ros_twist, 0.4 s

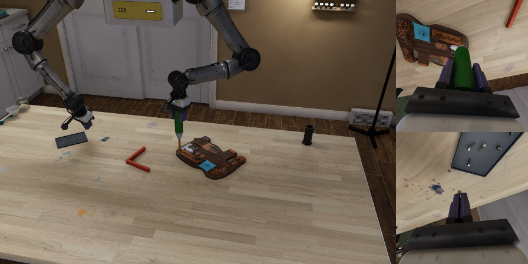R 119 -304 843, -38 3 -92, -32 -94 11, 2. L 168 180 971, 2 -1 -100, -47 -88 0, 37. Base. Camera 1524 551 1780, -83 -17 -53, -20 98 0

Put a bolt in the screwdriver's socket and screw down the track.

right_twist: {linear: {x: 0.029, y: 0.127, z: 0.040}, angular: {x: -0.27, y: 0.21, z: -1.22}}
right_gripper: {position: 0.000}
left_twist: {linear: {x: 0.001, y: 0.000, z: -0.003}, angular: {x: 0.00, y: 0.00, z: 0.00}}
left_gripper: {position: 0.000}
cmd_vel: {linear: {x: 0.000, y: 0.000}, angular: {z: 0.000}}
